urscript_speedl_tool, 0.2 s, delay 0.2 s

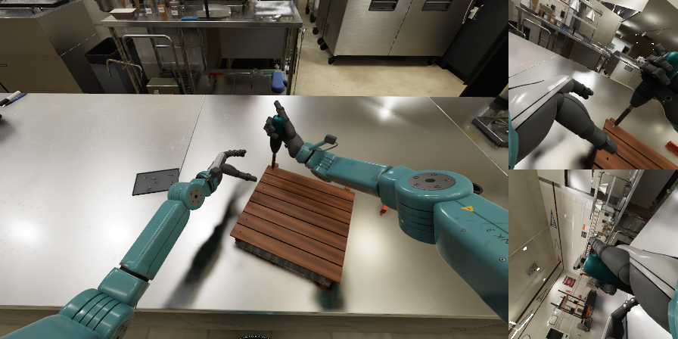R 15 356 488, -90 -41 -12, -16 6 98, 0, tips 66 97 78, 20 30 83, 5 25 68. L -22 493 462, 88 37 29, 32 0 -95, 96, tips 15 13 123, 21 -104 125, 4 -107 125. Base. Head 0 48. Camera 591, 0 74 67, 100 0 0

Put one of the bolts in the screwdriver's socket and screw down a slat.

speedl(in_tool([0.000, 0.000, 0.000, 0.00, 0.00, 0.00]), a=5) # right
rq_move(255) # right
set_thumb([0.000, 0.000, 0.000]) # right
set_index([0.000, 0.000, 0.000]) # right
set_middle([0.000, 0.000, 0.000]) # right
speedl(in_tool([0.006, 0.000, 0.003, 0.04, 0.04, -0.03]), a=5) # left
rq_move(12) # left
set_thumb([-0.004, -0.046, 0.012]) # left
set_index([-0.001, 0.035, 0.006]) # left
set_middle([0.000, 0.025, 0.003]) # left
set_base([0.000, 0.000, 0.00])
set_head([0.00, 0.00])
